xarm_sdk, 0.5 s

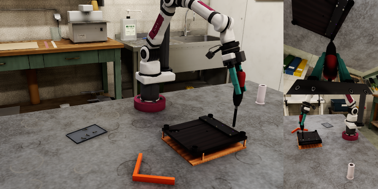R 496 137 233, 34 15 -93, -40 92 0, 34. Camera 1182 -538 537, -87 36 -34, 38 92 0
arm.set_servo_cartesian([495.6, 137.4, 232.5, 180.0, 22.1, -156.4])
arm.set_gripper_position(358)

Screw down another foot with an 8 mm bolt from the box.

arm.set_servo_cartesian([495.7, 137.3, 245.1, 180.0, 22.2, -156.3])
arm.set_gripper_position(0)
